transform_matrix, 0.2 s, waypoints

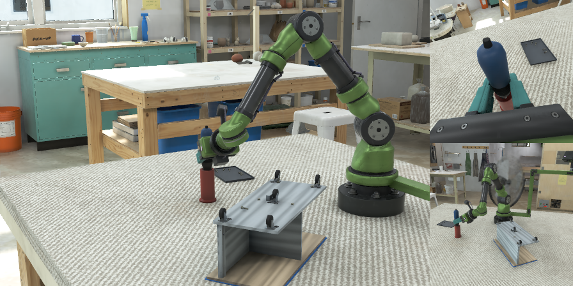R 341 -266 125, -13 -87 -48, -99 15 0, 32. Camera 1087 1149 540, -46 -85 -23, -88 48 -2
matrix: -0.072 -0.989 -0.129 0.341 -0.475 0.147 -0.868 -0.266 0.877 -0.001 -0.480 0.125; gripper: 0.032

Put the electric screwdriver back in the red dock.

matrix: -0.072 -0.989 -0.129 0.341 -0.476 0.148 -0.867 -0.266 0.877 -0.001 -0.481 0.121; gripper: 0.023
